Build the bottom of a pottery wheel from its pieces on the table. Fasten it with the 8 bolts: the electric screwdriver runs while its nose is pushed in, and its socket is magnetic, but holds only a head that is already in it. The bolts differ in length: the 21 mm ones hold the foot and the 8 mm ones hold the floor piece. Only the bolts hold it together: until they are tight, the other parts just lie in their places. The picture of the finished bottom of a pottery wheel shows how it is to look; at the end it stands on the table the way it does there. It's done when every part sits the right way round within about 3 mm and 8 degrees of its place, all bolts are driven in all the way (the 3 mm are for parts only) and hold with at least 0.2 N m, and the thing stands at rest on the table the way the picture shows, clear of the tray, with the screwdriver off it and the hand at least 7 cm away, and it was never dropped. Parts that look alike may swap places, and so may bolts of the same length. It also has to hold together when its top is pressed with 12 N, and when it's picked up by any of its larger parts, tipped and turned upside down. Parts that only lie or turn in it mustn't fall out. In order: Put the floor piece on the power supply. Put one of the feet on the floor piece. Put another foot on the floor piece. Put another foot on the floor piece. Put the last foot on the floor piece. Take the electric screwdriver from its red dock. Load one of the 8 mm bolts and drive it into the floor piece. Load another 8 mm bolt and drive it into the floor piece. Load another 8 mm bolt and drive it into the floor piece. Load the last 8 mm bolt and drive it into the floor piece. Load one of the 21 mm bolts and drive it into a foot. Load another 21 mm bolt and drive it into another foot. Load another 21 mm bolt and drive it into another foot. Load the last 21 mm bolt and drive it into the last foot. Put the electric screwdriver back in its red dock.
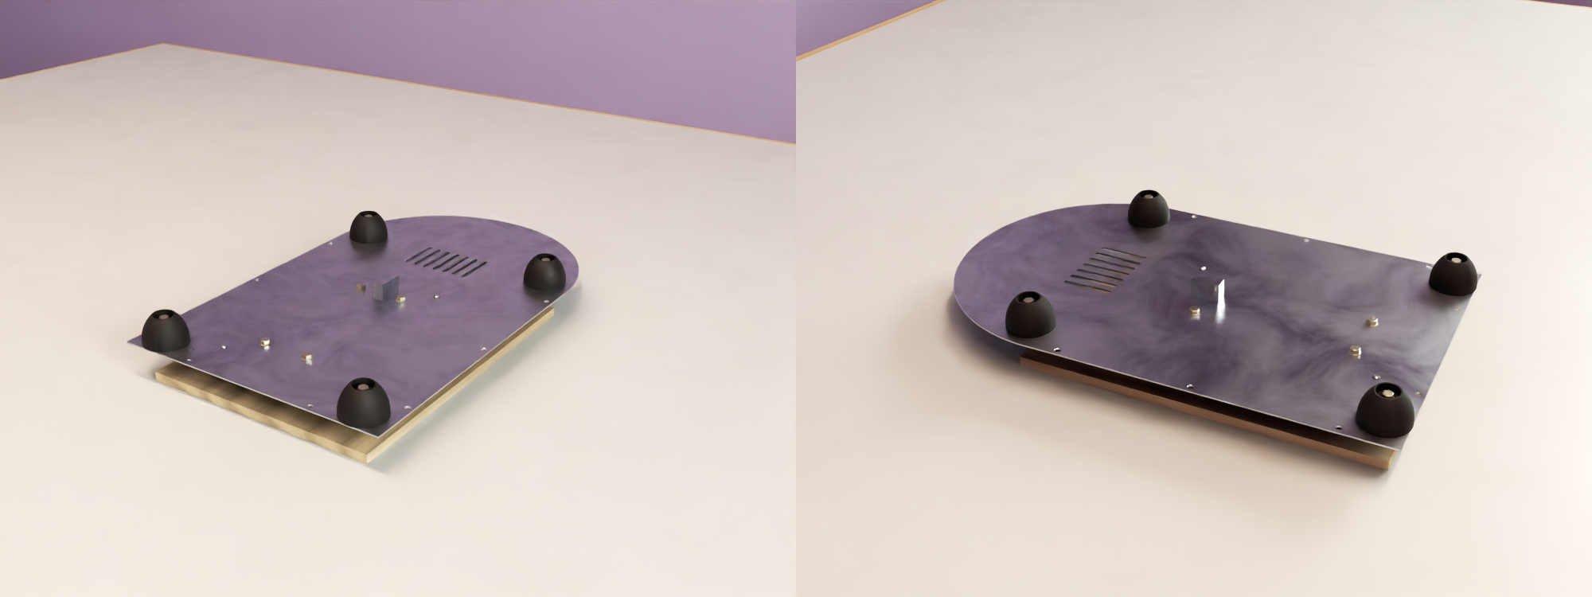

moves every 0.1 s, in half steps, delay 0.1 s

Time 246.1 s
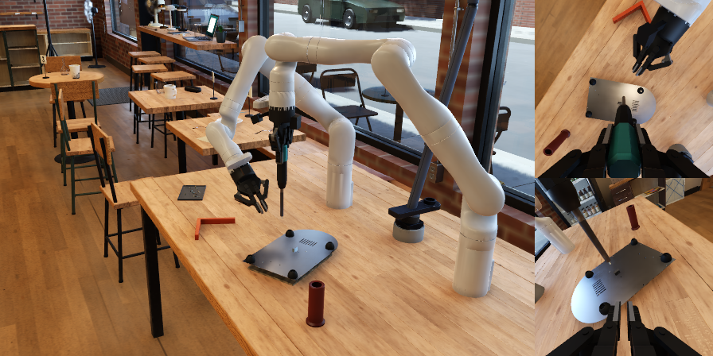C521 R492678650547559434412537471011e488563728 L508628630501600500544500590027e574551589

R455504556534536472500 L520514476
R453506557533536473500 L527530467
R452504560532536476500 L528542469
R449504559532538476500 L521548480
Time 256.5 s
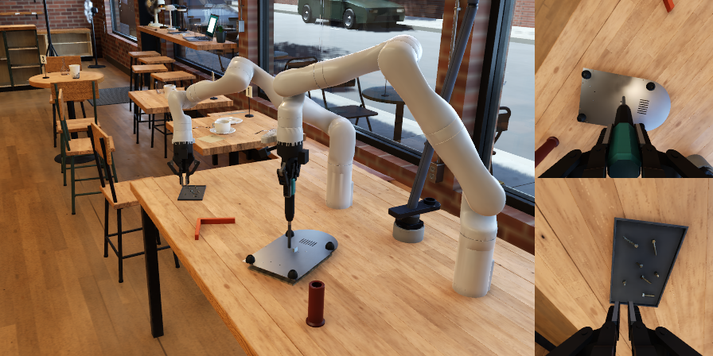C521 R418693745502596472599501510010e473583724 L514652623501600500544500590027e577549584

R502532499 L502506499
R500526500500498500500 L502508499
R498520501
R499516503 L500510500
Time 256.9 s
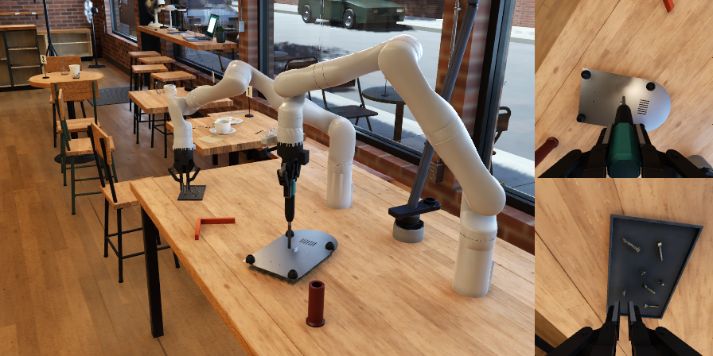C521 R418700745502596472599501511010e471586724 L514652623501600500544500590027e577549584

R500512500 L500512500
R500508500 L500514500
hold
R500504500 L502514499
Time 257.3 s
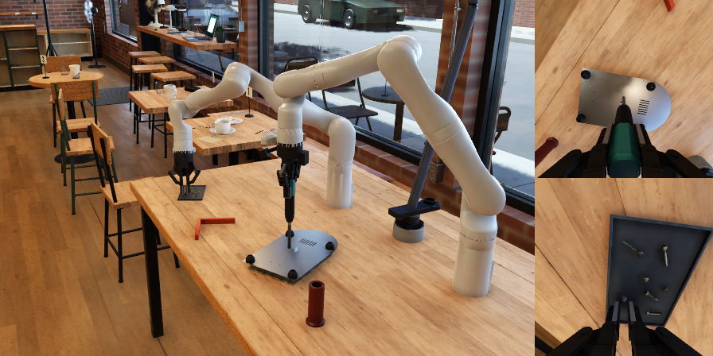C521 R418702745502596472599501511010e470588725 L514653623501600500544500590027e577549584

R500504500 L502516499
hold
R500504500500500500495
R500504500500500500495
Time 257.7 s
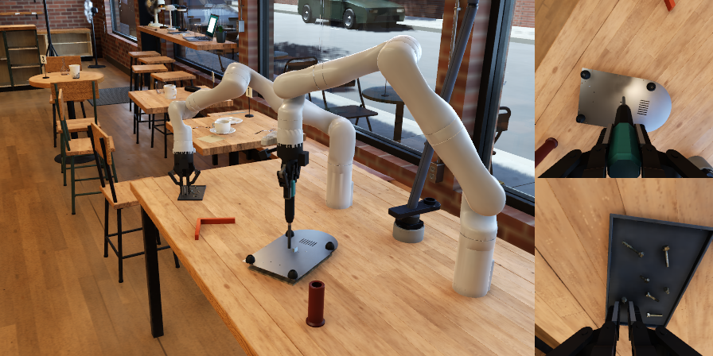C521 R418703745502596472599501511010e470588725 L514653623501600500544500590027e576549584

R502504499500500500495
R500504500500500500493
R500498500
hold
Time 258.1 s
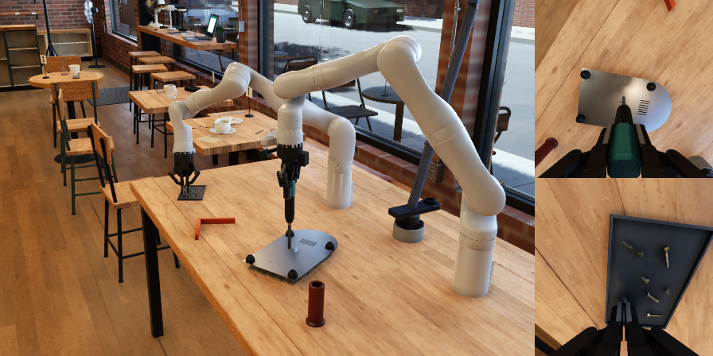C521 R418703745502596472599501511002e470588725 L514653623501600500544500590027e576549584

R500504500
hold
hold
hold
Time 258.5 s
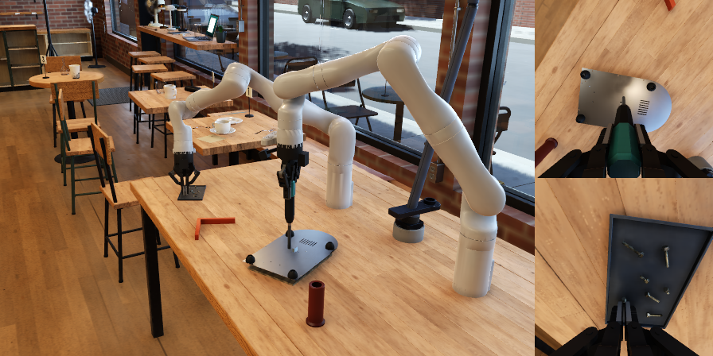C521 R418703745502596472599501511002e470588725 L514654623501600500544500590027e576549584

hold
hold
hold
hold
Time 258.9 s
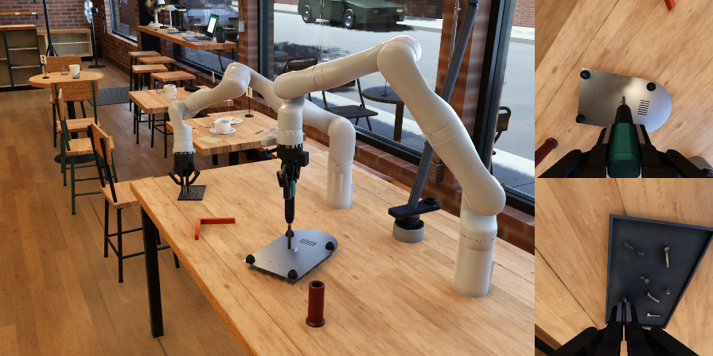C521 R418703745502596472599501511002e470588725 L514654623501600500544500590027e576549584

hold
hold
hold
hold
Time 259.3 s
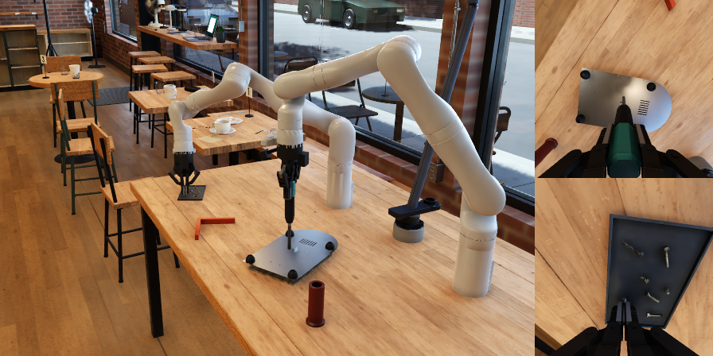C521 R418703745502596472599501511002e470588725 L514654623501600500544500590027e576549584

hold
hold
hold
hold
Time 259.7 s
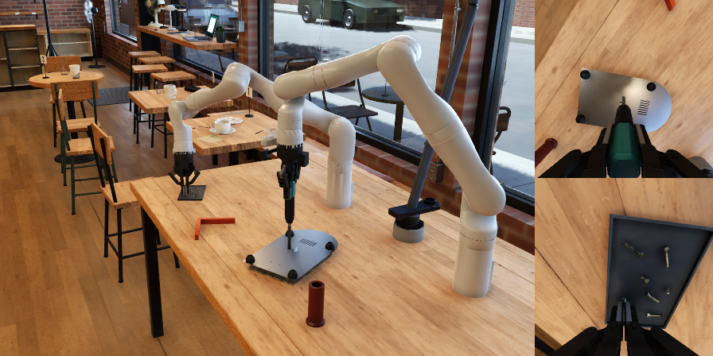C521 R418703745502596472599501511002e470588725 L514654623501600500544500590027e576549584

hold
hold
hold
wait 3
R502496499 L502502499
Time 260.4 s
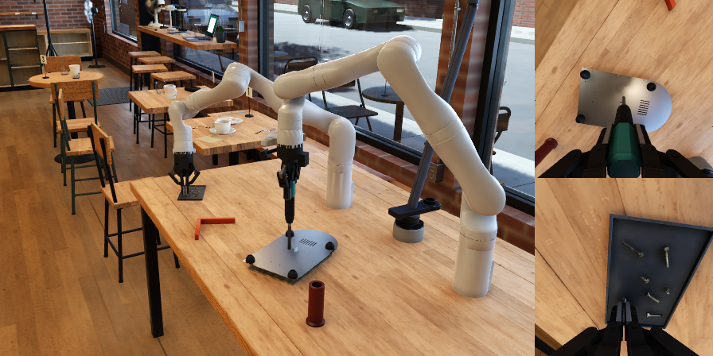C521 R418703745502596472599501511002e470588725 L514654623501600500544500590027e576549584

R502476499 L501482497
R500458500 L501462497
R498450501 L501448497
R502464499 L499448503
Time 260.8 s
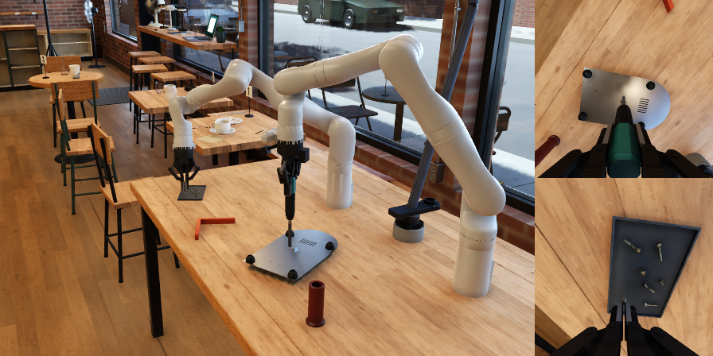C521 R418698745502596472599502511002e472585725 L514651622501600500544500590027e577549584

R500480500 L501460502
L501468502
hold
L500496500
